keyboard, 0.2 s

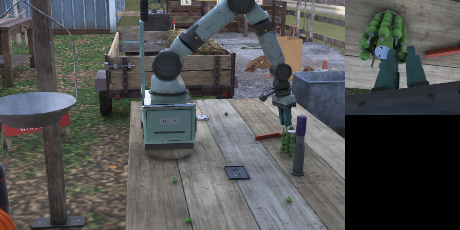R 466 562 1782, 17 98 5, -41 3 91, 16. Camera 694, 0 28 96, 100 0 0

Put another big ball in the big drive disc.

> d1 f2 w1 x16
